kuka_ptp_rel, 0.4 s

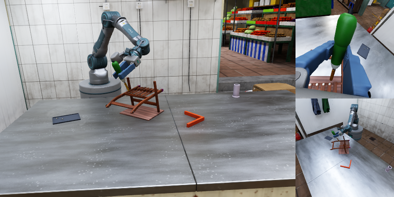R joints -36 35 85 -65 69 -67, 674 204 247, 59 -62 -53, -72 -69 0, 25. Torso joints 55. Base. Camera 1924 324 534, -95 3 -32, 5 100 -3

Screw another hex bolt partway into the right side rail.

PTP_REL {A1 -0.89, A2 0.73, A3 -0.64, A4 -1.44, A5 2.20, A6 0.73}
GRIP(0.0)
